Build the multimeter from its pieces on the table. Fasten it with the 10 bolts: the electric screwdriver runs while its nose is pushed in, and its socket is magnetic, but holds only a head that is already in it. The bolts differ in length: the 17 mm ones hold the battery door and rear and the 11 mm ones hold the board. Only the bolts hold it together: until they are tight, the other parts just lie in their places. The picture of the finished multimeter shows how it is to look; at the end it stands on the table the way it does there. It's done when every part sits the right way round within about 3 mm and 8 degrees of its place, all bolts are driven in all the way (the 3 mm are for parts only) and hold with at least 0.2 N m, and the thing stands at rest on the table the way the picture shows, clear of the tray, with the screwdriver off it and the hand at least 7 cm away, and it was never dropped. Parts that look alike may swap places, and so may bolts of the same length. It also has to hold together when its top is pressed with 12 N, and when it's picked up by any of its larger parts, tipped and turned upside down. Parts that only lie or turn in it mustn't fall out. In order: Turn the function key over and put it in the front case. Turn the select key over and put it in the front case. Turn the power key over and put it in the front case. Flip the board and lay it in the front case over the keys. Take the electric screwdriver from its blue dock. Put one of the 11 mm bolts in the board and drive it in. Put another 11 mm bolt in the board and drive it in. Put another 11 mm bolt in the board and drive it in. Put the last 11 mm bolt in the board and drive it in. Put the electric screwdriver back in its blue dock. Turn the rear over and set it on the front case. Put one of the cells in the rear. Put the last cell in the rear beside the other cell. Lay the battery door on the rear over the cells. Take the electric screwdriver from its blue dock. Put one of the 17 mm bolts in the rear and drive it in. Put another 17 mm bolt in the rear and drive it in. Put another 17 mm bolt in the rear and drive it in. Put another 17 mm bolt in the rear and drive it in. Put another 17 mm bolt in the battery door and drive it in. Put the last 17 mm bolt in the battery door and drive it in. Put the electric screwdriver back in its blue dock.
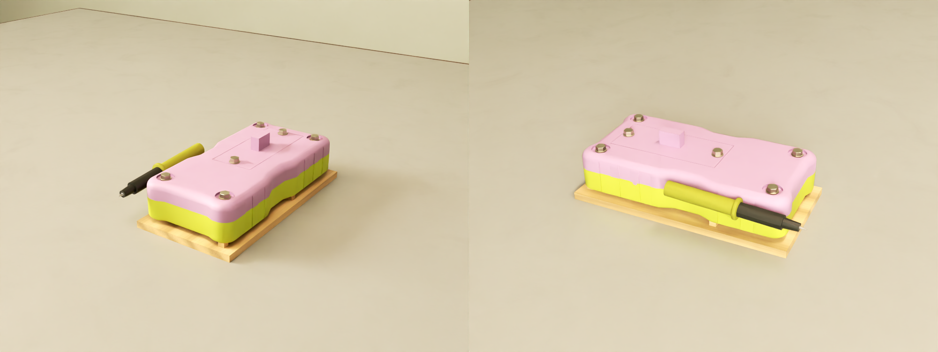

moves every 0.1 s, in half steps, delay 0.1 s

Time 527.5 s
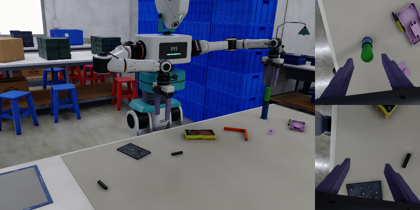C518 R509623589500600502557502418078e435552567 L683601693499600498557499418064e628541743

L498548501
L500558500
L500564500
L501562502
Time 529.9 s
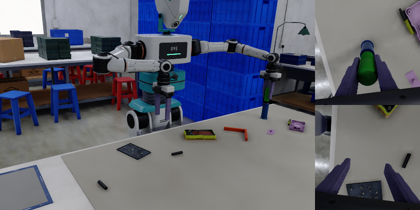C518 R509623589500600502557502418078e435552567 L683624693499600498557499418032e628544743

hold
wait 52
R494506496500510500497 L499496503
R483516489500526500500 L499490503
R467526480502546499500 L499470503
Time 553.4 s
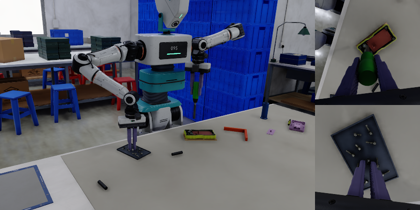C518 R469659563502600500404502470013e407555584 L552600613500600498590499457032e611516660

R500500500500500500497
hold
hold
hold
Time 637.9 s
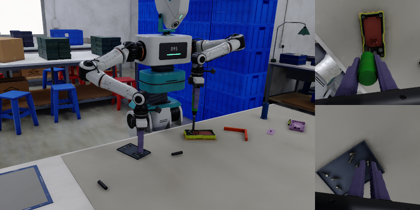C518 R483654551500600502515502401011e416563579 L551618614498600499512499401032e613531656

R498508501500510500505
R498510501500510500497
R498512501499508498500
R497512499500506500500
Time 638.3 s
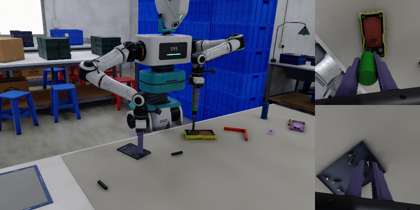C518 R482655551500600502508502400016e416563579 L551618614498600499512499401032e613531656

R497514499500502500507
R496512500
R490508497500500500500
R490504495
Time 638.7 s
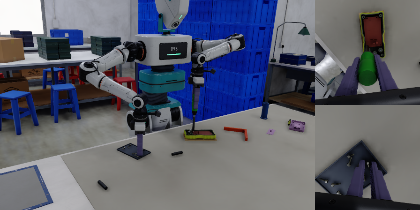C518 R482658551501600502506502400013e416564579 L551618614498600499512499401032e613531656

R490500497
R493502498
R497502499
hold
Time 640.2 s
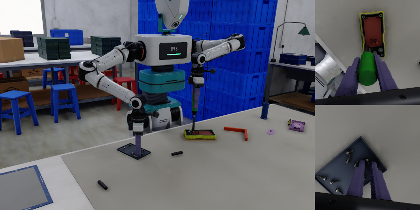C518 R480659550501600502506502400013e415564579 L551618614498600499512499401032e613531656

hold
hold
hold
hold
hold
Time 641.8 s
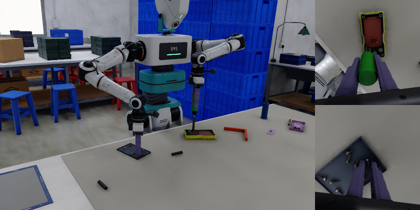C518 R480659550501600502506502400013e415564579 L551618614498600499512499401032e613531656

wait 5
R500502500500500500495
hold
hold
R500502500500500500497
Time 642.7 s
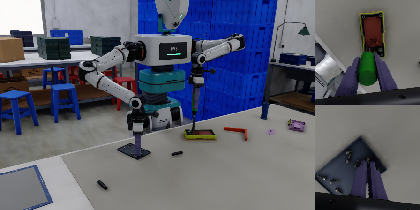C518 R480659550501600502506502400006e415564579 L551618614498600499512499401032e613531656

hold
hold
hold
hold
R501502502500500500504
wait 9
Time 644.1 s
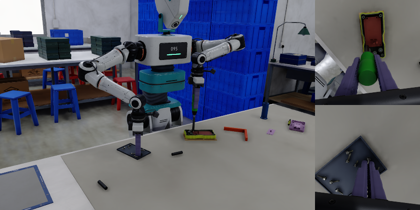C518 R480659550501600502506501400003e415564580 L551618614498600499512499401032e613531656

hold
hold
hold
hold
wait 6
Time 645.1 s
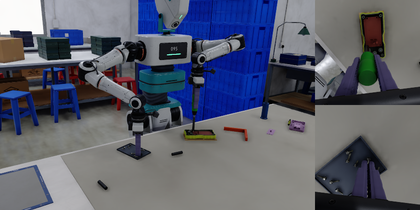C518 R480659550501600502506501400003e415564580 L551618614498600499512499401032e613531656

hold
hold
hold
hold
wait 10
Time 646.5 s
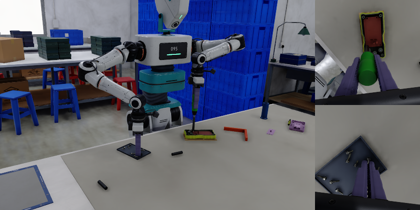C518 R480659550501600502506501400003e415564580 L551618614498600499512499401032e613531656

hold
hold
hold
hold
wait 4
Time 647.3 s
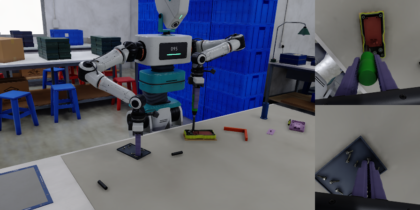C518 R480659550501600502506501400003e415564580 L551618614498600499512499401032e613531656

hold
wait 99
R500494500
R501484502
R514472508500498496500
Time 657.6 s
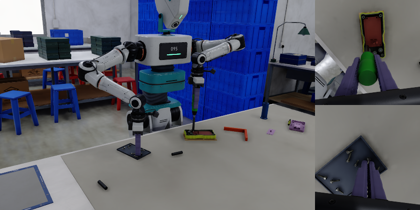C518 R480658550501600502506502400003e415564580 L551618614498600499512499401032e613531656

R533468520502496489500
R556474535503492480500
R578486550502488471500
R593494559505488466500
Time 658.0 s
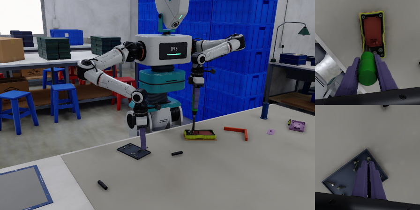C518 R489652556512599503511502401003e413562580 L551618614498600499512499401032e613531656

R598494562506488466500
R596492563506486466500
R596490563508486463500e511514496
R594488563508486465500
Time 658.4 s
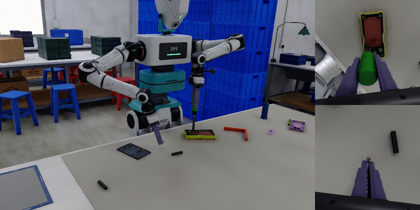C518 R510650569536593509521501402003e414565580 L551618614498600499512499401032e613531656

R593488561508486465500
R594490563510486464500
R594490563511486466500
R595490561512484468500
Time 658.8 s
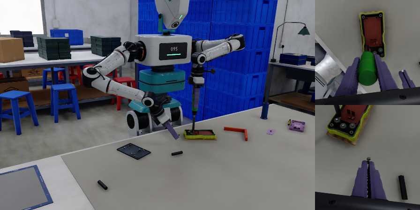C518 R531647583558579520532501405003e419571579 L551618614498600499512499401032e613531656

R596492558512484468500
R596494556514482469500
R596494556515482471500
R594492559515482471500
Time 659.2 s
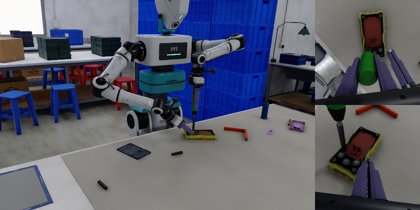C518 R552646596570561536545501411003e430582578 L551618614498600499512499401032e613531656

R593490559515482471500
R583494552514484474500
R567502541511488479500
R544512526508494486500
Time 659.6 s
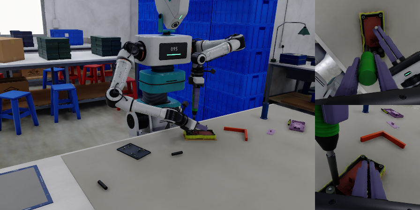C518 R571644607575541552556501417003e446597583 L551618614498600499512499401032e613531656

R519522512
R503524503499500498500
R499516498
R500510500
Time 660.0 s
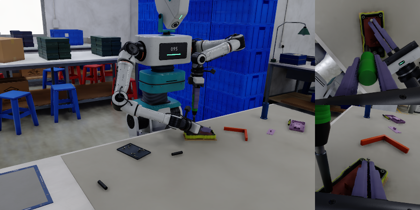C518 R575649610576536554558500418003e452603588 L551618614498600499512499401032e613531656

R498506501
R498506501
R499506498
R500506500
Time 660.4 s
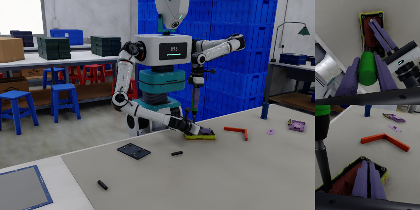C518 R575650610576537554558500418003e453604589 L551618614498600499512499401032e613531656

R500506500
R500508500
hold
hold
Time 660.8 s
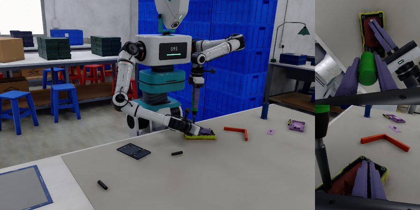C518 R575650610576536554558500418003e453604589 L551618614498600499512499401032e613531656

hold
hold
hold
hold
hold
hold
hold
hold
hold
hold
hold
hold
hold
hold
hold
hold
hold
hold
hold
hold
hold
hold
hold
hold
hold
hold
hold
hold
hold
hold
hold
hold
hold
hold
hold
R498508501
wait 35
L500502500
L500506500
L500508500
L500508500
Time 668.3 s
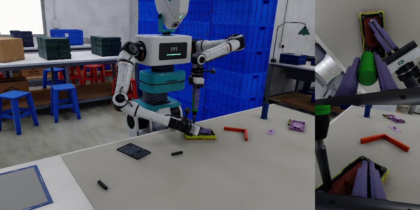C518 R575650610576536554558500418003e453604590 L551618614498600499512499401032e613532656

L500512500
hold
L500510500
hold
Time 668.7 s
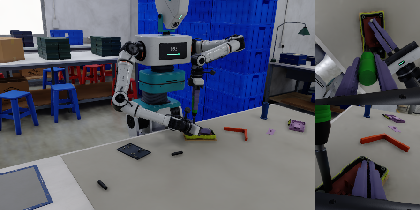C518 R575650610576536554558500418003e453604590 L551620614499600499512499401032e613532656

L500510500
hold
L500510500
hold
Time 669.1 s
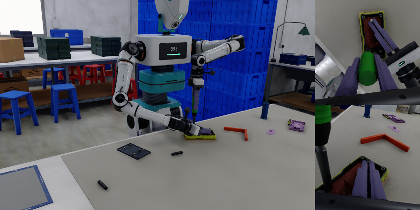C518 R575650610576536554558500418003e453604590 L551620614499600499512499401032e613532656

hold
hold
Le510536503
hold
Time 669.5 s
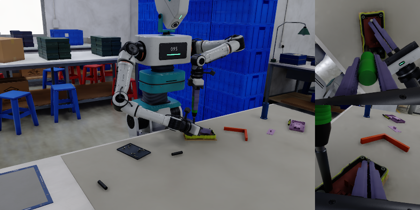C518 R575650610576536554558500418003e453604590 L551620614499600499512499401032e613532656

L502510499
L500510500
hold
L501510502
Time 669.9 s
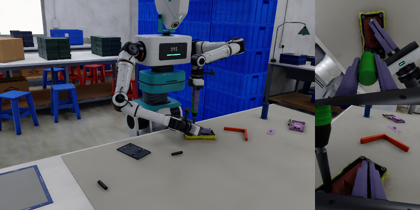C518 R575650610576536554558500418003e453604589 L551620614499600499512499401032e614536656

hold
L500510500
L500512500
hold
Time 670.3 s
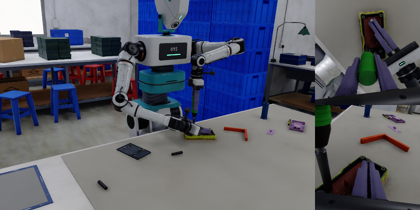C518 R575650610576536554558500418003e453604589 L551620614499600499512499401032e614537656

hold
hold
hold
hold
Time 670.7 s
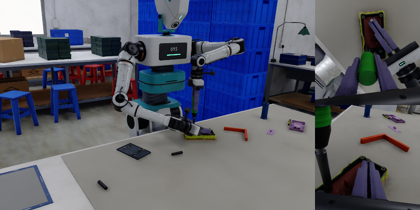C518 R575650610576536554558500418003e453604589 L551621614499600499512499401032e613537656

L500512500
hold
hold
hold
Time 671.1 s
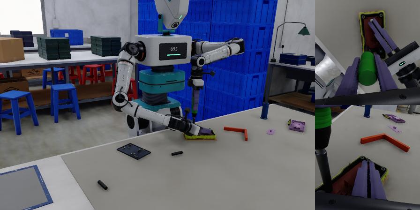C518 R575650610576536554558500418003e453604589 L551621614499600499512499401032e613537656

hold
L501512502
hold
hold
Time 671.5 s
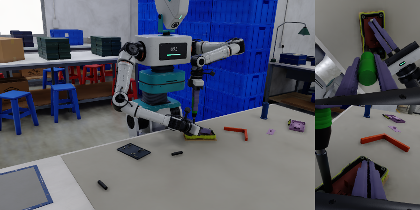C518 R575650610576536554558500418003e453604589 L551621614499600499512499401032e613537656

hold
L500512500
hold
hold
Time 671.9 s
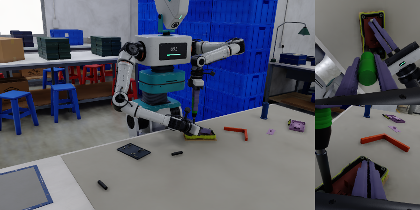C518 R575650610576536554558500418003e453604589 L551621614499600499512499401032e614537656

hold
hold
hold
hold
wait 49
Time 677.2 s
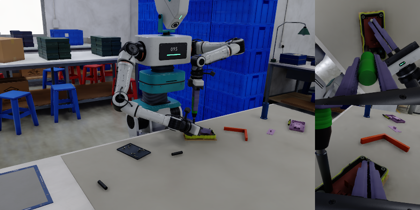C518 R575650610576536554558500418003e453604589 L551621614499600499512499401032e613537656

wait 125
L503506501
L503502501
L501494502
L500488500
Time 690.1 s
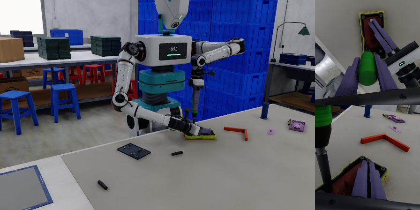C518 R575650610576536554558500418003e453604589 L551620614498600499512499401032e614537656

L500484500
L499472498501502502500
L500464494500506500500
L502452489500512500500
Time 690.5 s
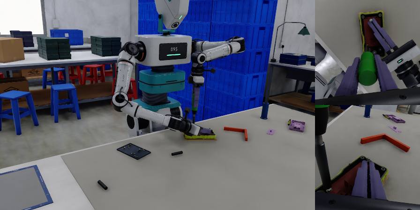C518 R575650610576536554558500418003e453604589 L551616614498600499510499401032e614535657

R499506498 L501432478500522500500
R497500499 L500416470500530500500
R492492496 L498408467500534500500
R482482492502500499500 L499410468500534500500
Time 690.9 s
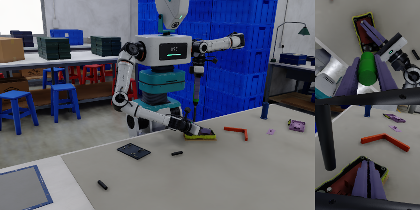C518 R575650610576537554558500418003e453604589 L551600609498600499492499400032e612529657

R461474482506498493500 L500426472499526498500
R440474475508498488500 L501454474499510498500
R422474474511500483500 L501508480500482500500
R417478473511500483500e434492523 L504554488500458500500e502512493
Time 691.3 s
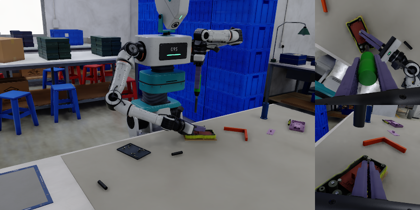C518 R565644605578530555558500419003e444603589 L551587603498600500479499402032e608523655

R432482478510500486500 L505564496500456500500
R454488485507500489500 L504550499500468500500
R476496492504498494500 L502526499500482500500
L500506500
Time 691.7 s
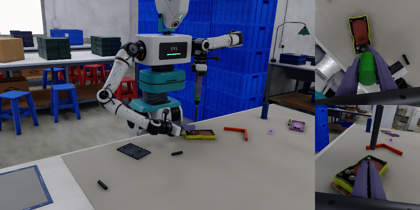C518 R551641601580519556558499418003e433601593 L552599602498600500507500400032e609527653

hold
hold
hold
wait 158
R503496501499502503500
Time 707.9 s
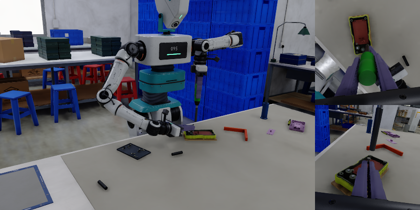C518 R551641601580519557558500419003e433601593 L552599602498600500508500400032e609527653

R504494500498502505500
R507490502495500508500
R509488501493498509500
R509488501493500509500
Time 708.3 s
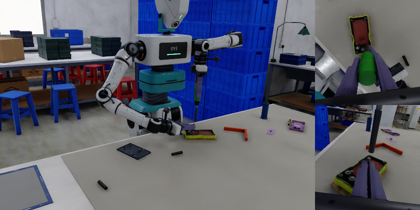C518 R552640601580523556558500418003e432600592 L552599602498600500508500400032e609527653

R506486500496500506500
R502490499497500503500
R500494500
R500496500
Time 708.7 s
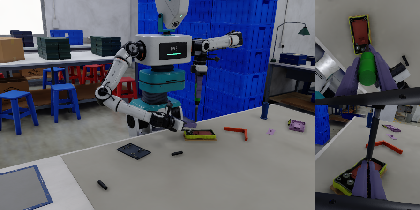C518 R553637601578529555558500418003e432597589 L552599602498600499508500400032e609527653

R498496501501500497500
R500496500504500494500
R500498500509500490500 L500502500499500498500
R503496501508500488500 L500502500499494498500
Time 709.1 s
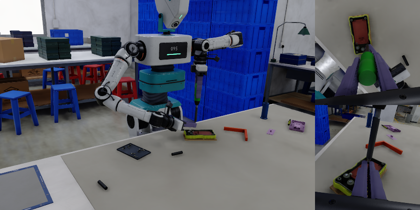C518 R553637601579527556558500418003e432597589 L551599602498600499508500400032e609527653

R503496501507500489500 L500500500500486500500
R503494501 L501500502500472500500
R503496501 L500502500500454500500
L500502500500444500500
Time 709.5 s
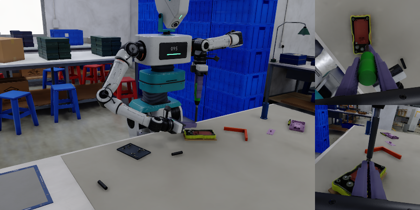C518 R554637601580519557558500418003e433600592 L552599602499600499520499402032e608526653

L498502501500442500500
L498502501498440501500
L498502501498440501500
L500502500500440500500
